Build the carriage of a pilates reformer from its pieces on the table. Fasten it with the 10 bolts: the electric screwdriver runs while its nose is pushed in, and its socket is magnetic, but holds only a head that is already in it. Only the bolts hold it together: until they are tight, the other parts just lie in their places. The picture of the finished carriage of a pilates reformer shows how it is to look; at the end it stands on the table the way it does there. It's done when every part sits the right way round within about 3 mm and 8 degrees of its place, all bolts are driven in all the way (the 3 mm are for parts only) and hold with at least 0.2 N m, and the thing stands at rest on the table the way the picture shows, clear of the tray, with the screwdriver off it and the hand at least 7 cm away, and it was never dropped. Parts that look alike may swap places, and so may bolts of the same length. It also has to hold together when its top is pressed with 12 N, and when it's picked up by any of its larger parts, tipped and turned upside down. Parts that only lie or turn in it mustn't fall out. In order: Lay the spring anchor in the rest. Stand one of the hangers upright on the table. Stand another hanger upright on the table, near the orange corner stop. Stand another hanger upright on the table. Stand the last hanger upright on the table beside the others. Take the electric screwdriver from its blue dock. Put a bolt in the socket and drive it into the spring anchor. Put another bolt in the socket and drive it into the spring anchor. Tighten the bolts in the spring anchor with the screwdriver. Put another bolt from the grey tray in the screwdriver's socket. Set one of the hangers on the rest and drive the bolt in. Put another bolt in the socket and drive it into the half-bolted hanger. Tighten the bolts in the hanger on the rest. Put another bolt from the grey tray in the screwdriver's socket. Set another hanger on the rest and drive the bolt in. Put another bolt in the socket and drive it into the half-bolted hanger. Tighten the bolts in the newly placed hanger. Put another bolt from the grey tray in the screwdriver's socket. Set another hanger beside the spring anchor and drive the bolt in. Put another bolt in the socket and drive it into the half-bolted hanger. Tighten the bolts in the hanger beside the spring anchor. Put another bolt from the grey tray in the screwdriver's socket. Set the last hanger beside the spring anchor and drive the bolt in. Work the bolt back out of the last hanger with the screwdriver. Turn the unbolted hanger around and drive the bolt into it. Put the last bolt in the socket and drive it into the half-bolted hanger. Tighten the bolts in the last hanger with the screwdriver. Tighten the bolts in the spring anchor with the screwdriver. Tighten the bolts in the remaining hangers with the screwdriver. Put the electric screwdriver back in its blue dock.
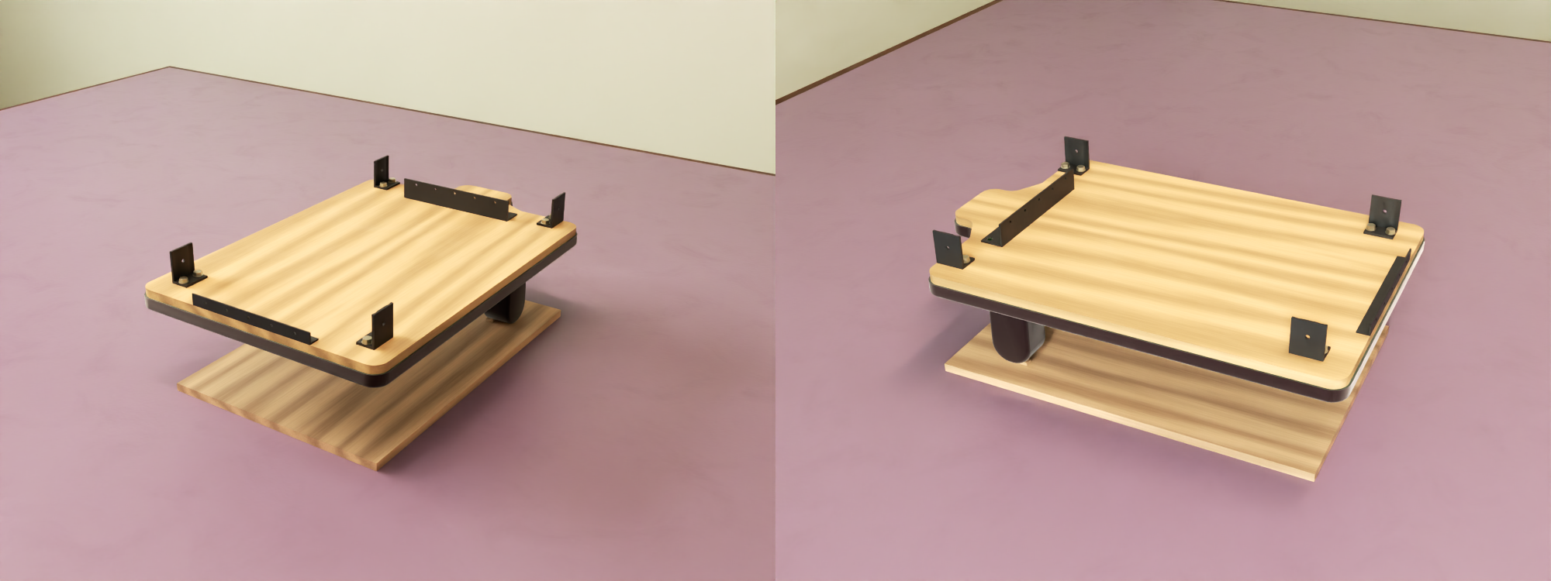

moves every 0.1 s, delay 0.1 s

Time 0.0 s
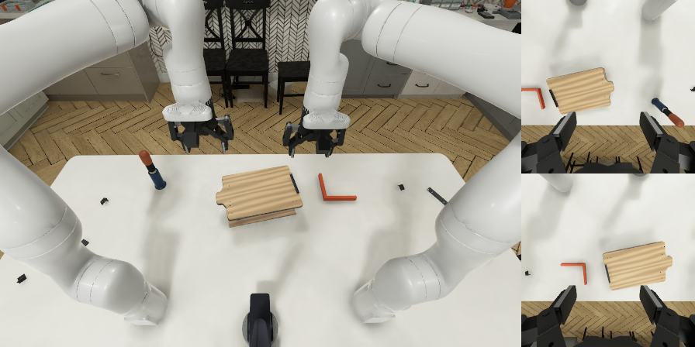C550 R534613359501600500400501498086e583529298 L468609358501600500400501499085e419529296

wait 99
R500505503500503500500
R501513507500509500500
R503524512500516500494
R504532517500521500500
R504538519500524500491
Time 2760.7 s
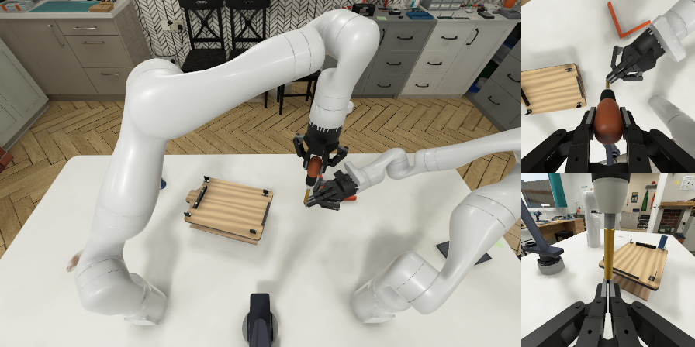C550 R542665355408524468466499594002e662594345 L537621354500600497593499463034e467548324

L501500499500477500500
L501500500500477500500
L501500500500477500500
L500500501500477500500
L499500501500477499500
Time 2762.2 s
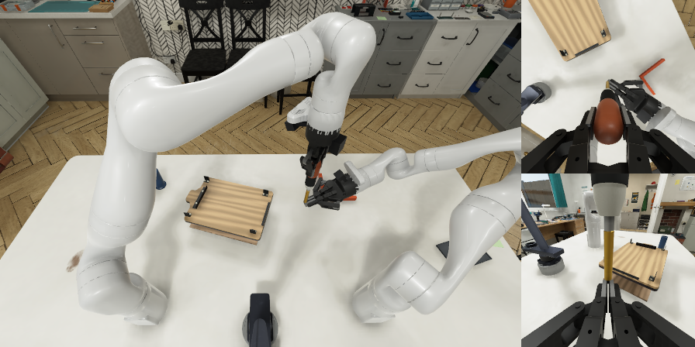C550 R542665355409524468466499594002e662594345 L537621353502600499560500580034e467545316

L500499500500497500500
L500499501500505500500
L500500500500505500500
hold
hold
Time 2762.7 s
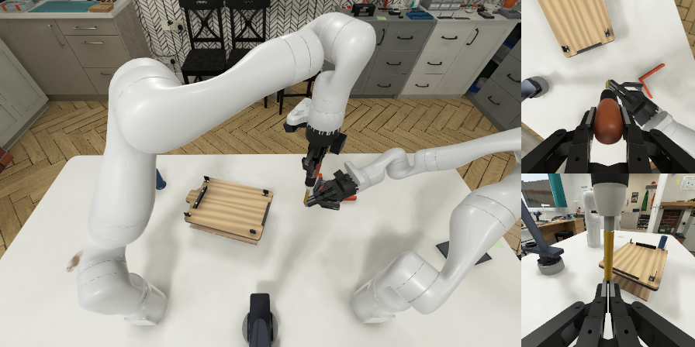C550 R542665355408524468466499594002e662594345 L537621353502600499557499582034e467545315

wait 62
R500500500500500500514
R500500500500500500507
hold
hold
hold
R505499501 L499494500
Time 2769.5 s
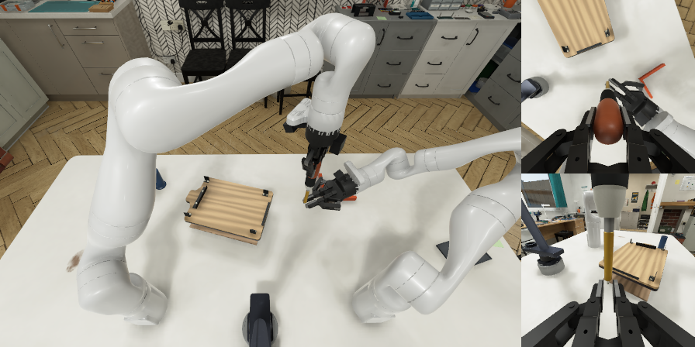C550 R542665355409524468466499594013e662594345 L537621353502600499557499582034e467545315

R513497504 L497487500
R524496506e503491489 L485487501
R533494504 L468495501
R541493503 L454503502
R547494502 L449504502
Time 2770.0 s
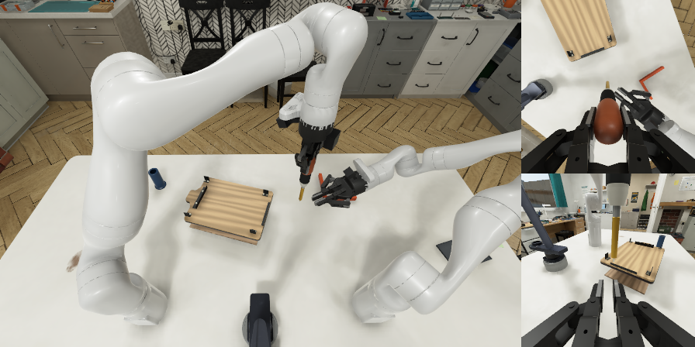C550 R549663357409524468466499594013e664591340 L533618353502600499557499582034e461542313

R550494502 L447503502
R550492502 L446503502
R550491502 L446503501
R550492501 L446505500
R549492501 L447506499
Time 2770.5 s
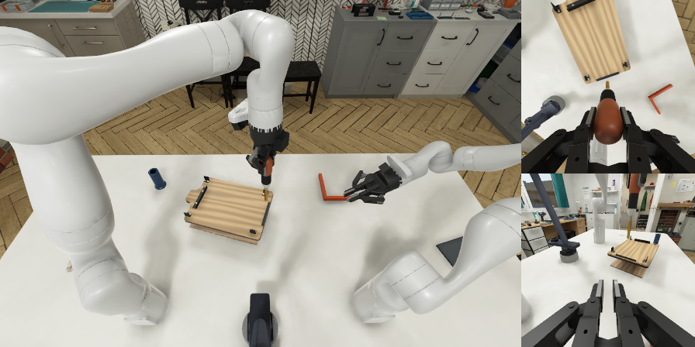C550 R577659358408524468467499594013e670588326 L502621354503600499557499582034e440532305

R549493500 L446506499
R547493499 L445504500
R544494499 L446504501
R536494500 L447504501
R526496500 L447506501
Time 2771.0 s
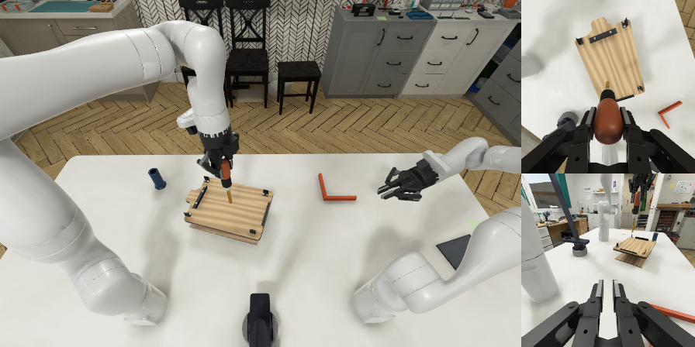C550 R603655358408525468467499594013e673589319 L473624354503600499557499582034e424529294

R515498500 L447507500
L447506500
L450507501
L453509501
R500500501 L466512500
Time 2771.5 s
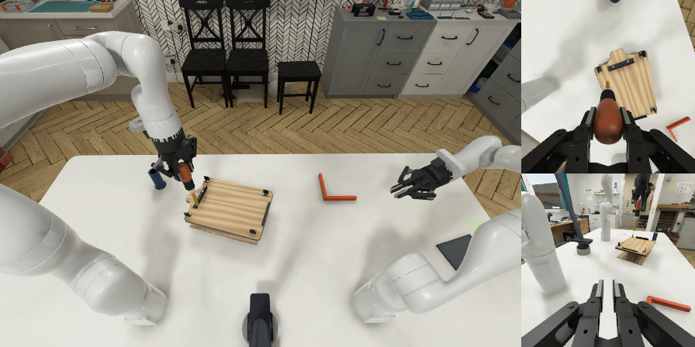C550 R610653357408524468467499594013e674591318 L446628355503600499557499582034e416528284

L484514500
R500500500 L497513500
hold
hold
hold
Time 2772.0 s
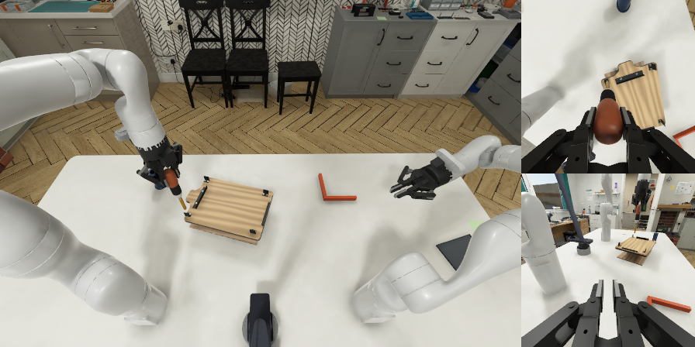C550 R610654358409524468466499594013e674591318 L436634355502600499556499583034e416528284

hold
hold
hold
hold
hold
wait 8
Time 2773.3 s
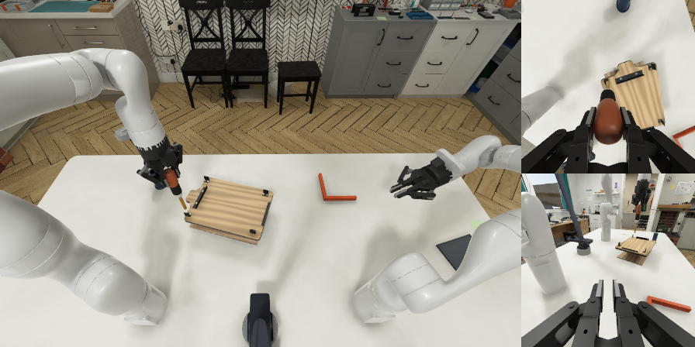C550 R610653358409524468466499594013e674591318 L437634355503600499557499582034e416528284

hold
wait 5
L500500500
L500505500
L499509499
L499510499
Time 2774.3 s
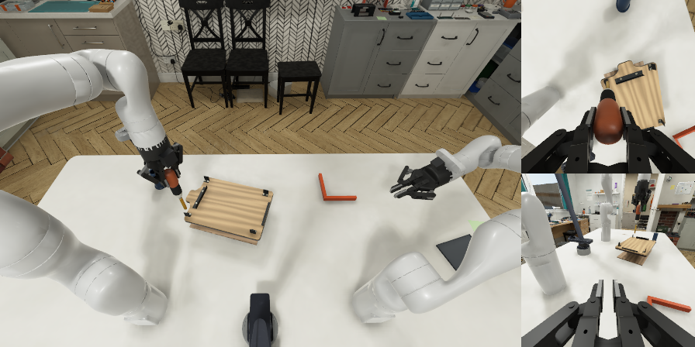C550 R610653358409524468466499594013e674591318 L437635355503600499557499582034e416528284

L499507500
L500505499
L500503499
L499503500
L499502500
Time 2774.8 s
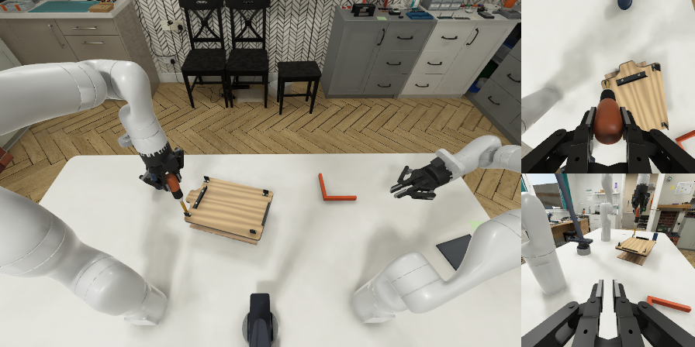C550 R610653358409524468466499594013e674591318 L436639354503600499556499583034e417528285

L499501499
hold
L500499499
L501499499
hold
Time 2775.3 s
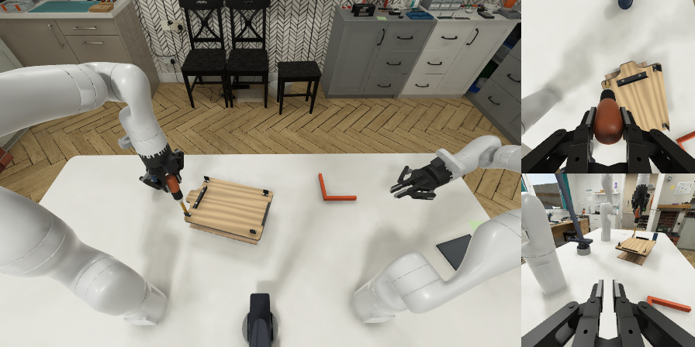C550 R610653358409524468466499594013e674591318 L436640354503600499556499583034e417528285

L502499500
L501499500
L500499500
L498499501
hold
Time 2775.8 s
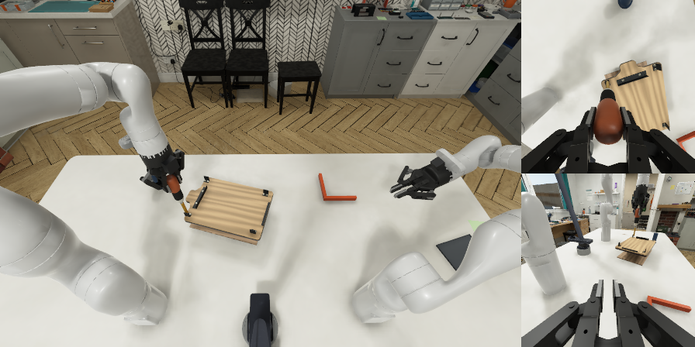C550 R610653358409524468466499594013e674591318 L437640354502600499557499582034e417528285

L499500501
hold
L500500499
hold
hold
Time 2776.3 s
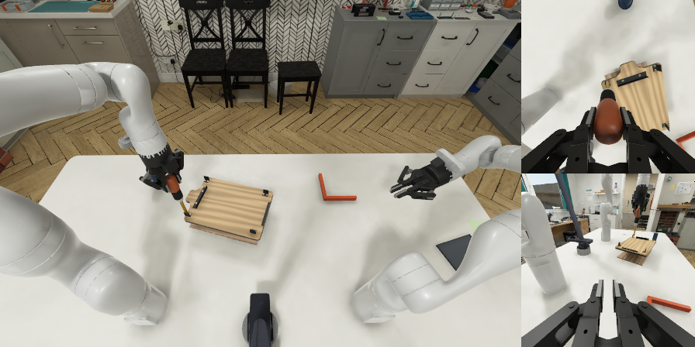C550 R610653358409524468466499594013e674591318 L436640354503600499556499583034e417528285

L501500500
hold
hold
hold
hold
hold
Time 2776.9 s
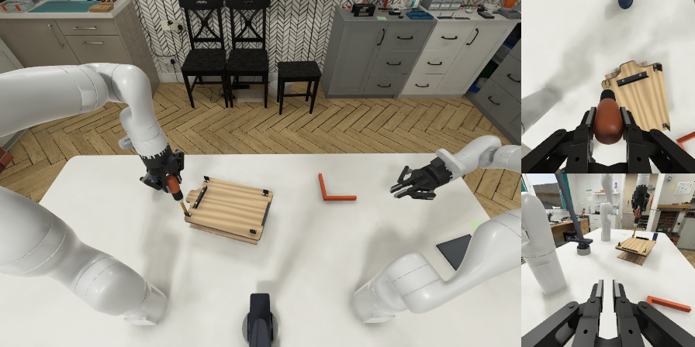C550 R610653358409524468466499594013e674591318 L436640354502600499557499582034e417528285

hold
hold
hold
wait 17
L500500501
hold
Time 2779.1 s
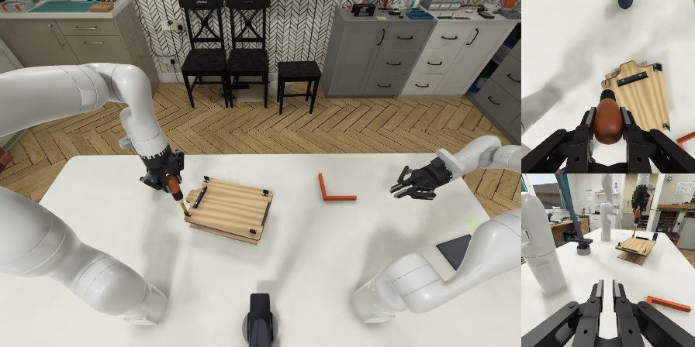C550 R610653358409524468466499594013e674591318 L436640354502600499557499582034e417528285

L500501501
hold
L499500500
L499499499
L500499498
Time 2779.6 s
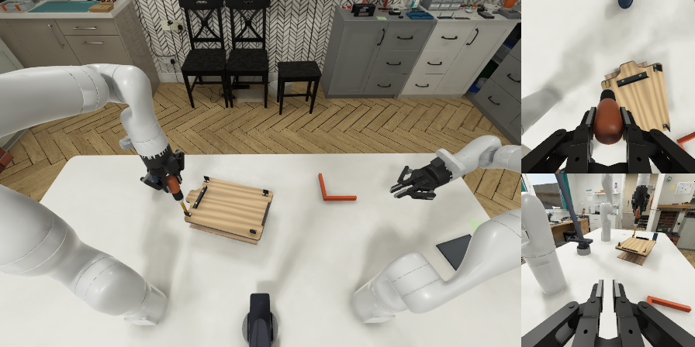C550 R610653358409524468466499594013e674591318 L436641354503600499557499582034e417528286

hold
L501499500
L501499502
L500499502
L499499501
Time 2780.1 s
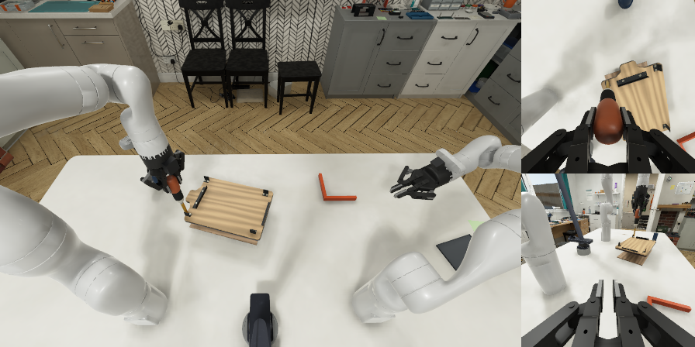C550 R610653358409524468466499594013e674591318 L436641354502600499557499582034e417528285

L498499499
L499500498
L501500499
hold
L502499501
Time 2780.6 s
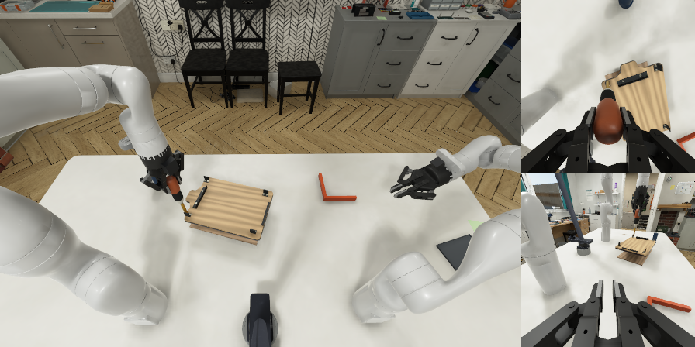C550 R610653358409524468466499594013e674591318 L436641354503600499556499583034e417528285

L500500501
hold
hold
hold
hold
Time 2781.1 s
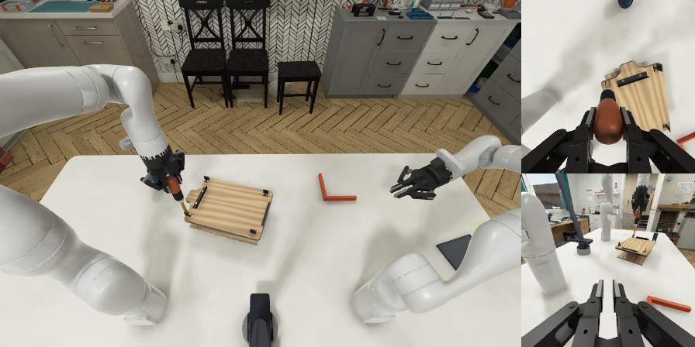C550 R610653358409524468466499594013e674591318 L436641354503600499557499582034e417528286

hold
hold
hold
hold
hold
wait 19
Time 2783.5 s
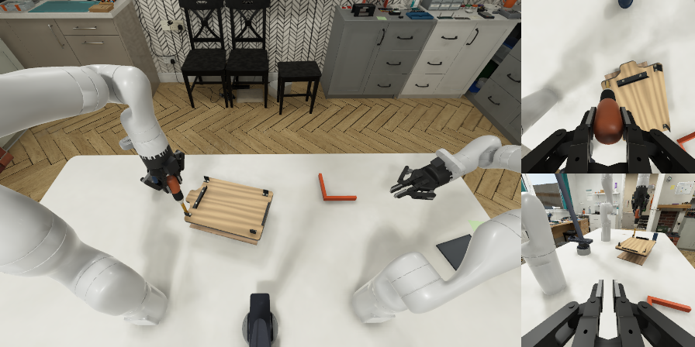C550 R610653358409524468466499594013e674591318 L436641354503600499557499582034e417528285

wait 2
L501498500
L501497500
hold
L500499500
L499500501
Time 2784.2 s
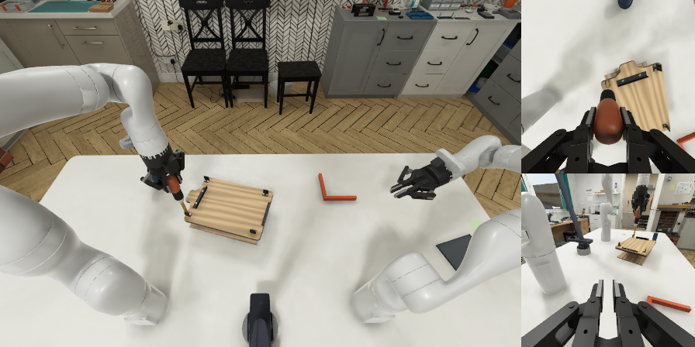C550 R610653358409524468466499594013e674591318 L436641354502600499557499582034e417528285

hold
L499500500
L499499499
L499499498
L500499499
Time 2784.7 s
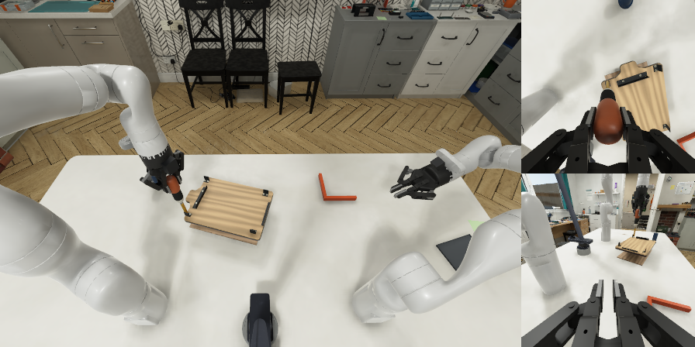C550 R610653358409524468466499594013e674591318 L436641354503600499557499582034e417528285

L501500500
L501499501
L500499502
L499499502
L499499500
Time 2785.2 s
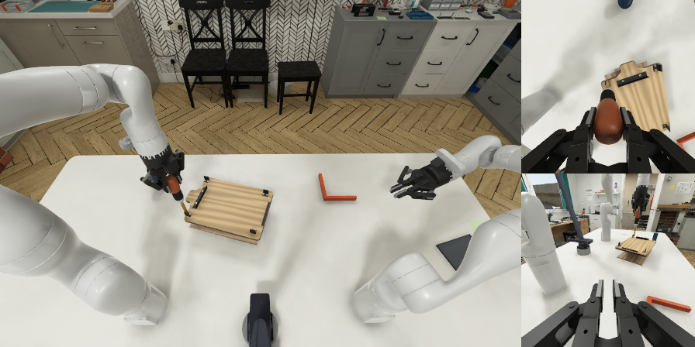C550 R610653358409524468466499594013e674591318 L436641354502600499557499582034e417528285

L499499499
L501499498
L502500499
L501500501
L500500502
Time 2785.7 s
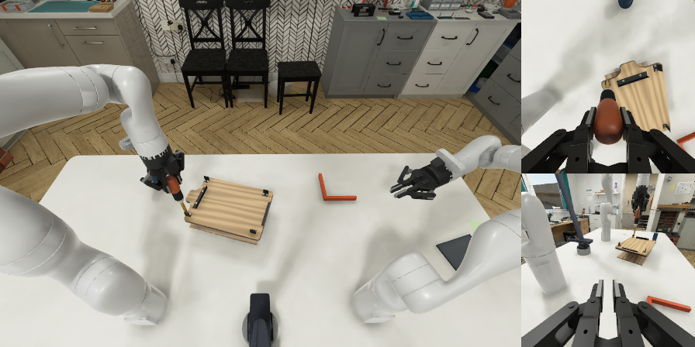C550 R610653358409524468466499594013e674591318 L436641354502600499557499582034e417528285

hold
L499500499
hold
hold
hold
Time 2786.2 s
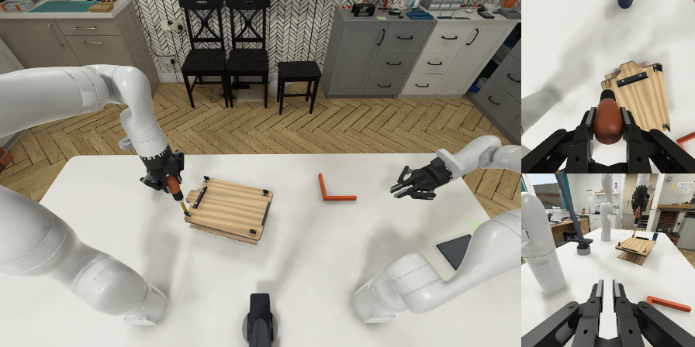C550 R610653358409524468466499594013e674591318 L436641354503600499557499582034e417528285

hold
hold
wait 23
L500501500
L501502500
L501503500
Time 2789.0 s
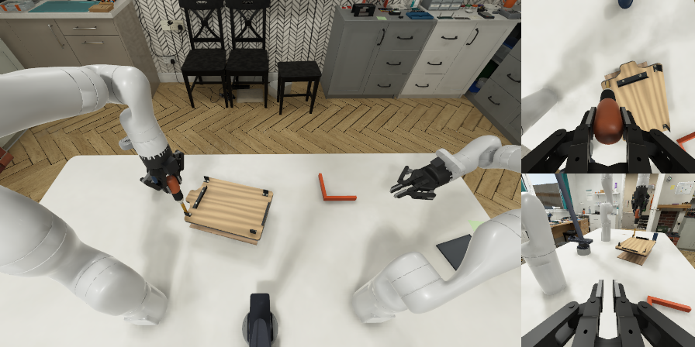C550 R610653358409524468466499594013e674591318 L436641354503600499557499582034e417528285

L501504500
L500504499
L500504499
hold
L500503500
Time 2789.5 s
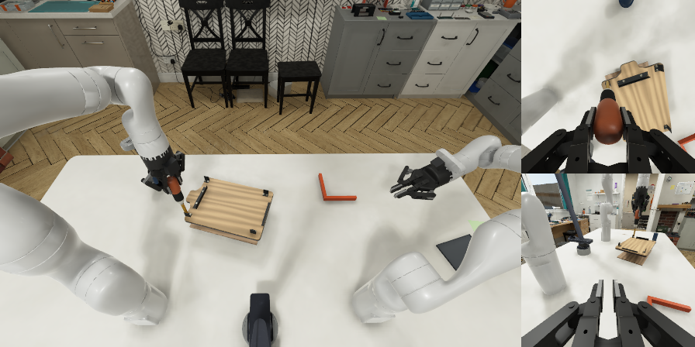C550 R610653358409524468466499594013e674591318 L436642354502600499557500583034e418528286

hold
L500504499
L500504499
L500504499
L500504499
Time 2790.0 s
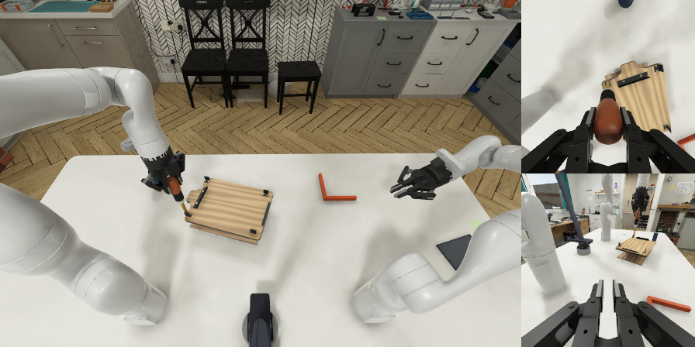C550 R610653358409524468466499594013e674591318 L436642354502600499556499583034e418528286

L500504499
hold
L500504499
L500502499
L500498499
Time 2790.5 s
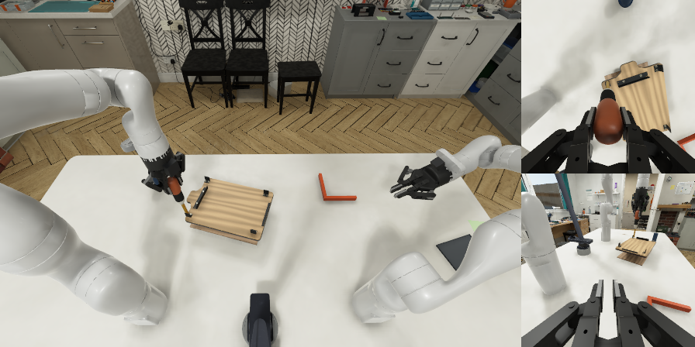C550 R610653358409524468466499594013e674591318 L436643354503600499556499583034e418528286

L500495499
L500496500
hold
L500497500
hold
